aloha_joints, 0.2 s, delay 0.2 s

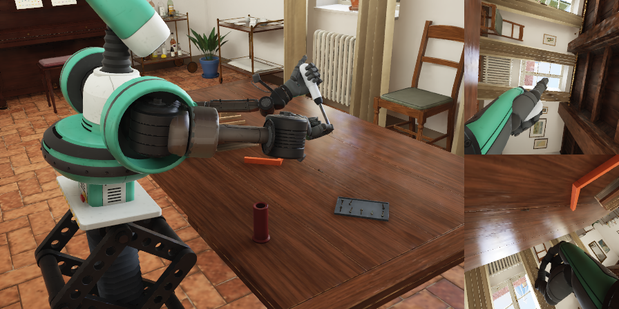R joints 86 16 -99 73 5 -40 -32, 730 3 157, 97 -25 2, 21 77 -60, 0, tips 19 41 105, 20 53 107, 7 45 62, -10 43 56, -22 42 51. L joints 64 25 -61 70 98 38 83, 736 96 362, 43 -53 73, -87 -45 19, 0, tips 68 -95 79, 21 -37 80, 5 -30 69, -11 -28 66, -27 -36 71. Torso joints 230. Base. Camera -230 -1033 706, 44 79 -41, 86 -50 -4
[1.117, 0.432, -1.066, 1.224, 1.716, 0.662, 1.457, 0.00, 0.068, -0.095, 0.079, 0.021, -0.037, 0.080, 0.005, -0.030, 0.069, -0.011, -0.028, 0.066, -0.027, -0.036, 0.071, 1.494, 0.284, -1.727, 1.268, 0.096, -0.701, -0.553, 0.00, 0.019, 0.041, 0.105, 0.020, 0.053, 0.107, 0.007, 0.045, 0.062, -0.010, 0.043, 0.056, -0.022, 0.042, 0.051, 0.230, 0.000, 0.000, 0.000]

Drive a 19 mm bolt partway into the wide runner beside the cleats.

[1.145, 0.445, -1.119, 1.182, 1.564, 0.680, 1.658, 0.00, 0.064, -0.095, 0.080, 0.022, -0.037, 0.074, 0.005, -0.032, 0.063, -0.012, -0.030, 0.060, -0.027, -0.036, 0.068, 1.542, 0.313, -1.754, 1.281, 0.245, -0.608, -0.649, 0.00, 0.020, 0.054, 0.097, 0.022, 0.039, 0.096, 0.007, 0.045, 0.063, -0.010, 0.042, 0.056, -0.022, 0.042, 0.051, 0.230, 0.000, 0.000, 0.000]
